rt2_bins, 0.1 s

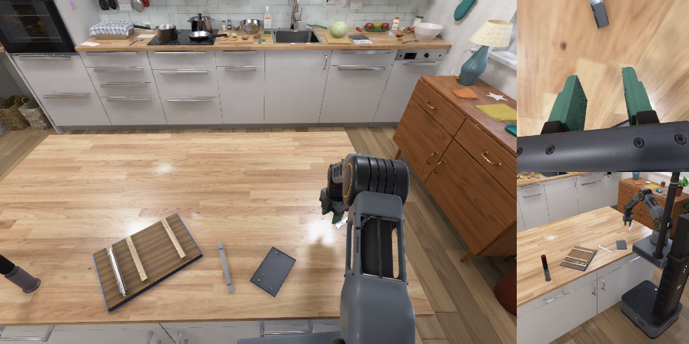R 570 -145 88, -7 -3 -100, -89 -45 8, 41. Base. Camera 23 161 829, 73 -5 -68, -7 -100 0

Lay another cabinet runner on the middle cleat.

0 133 113 127 131 124 135 144 128 128 128
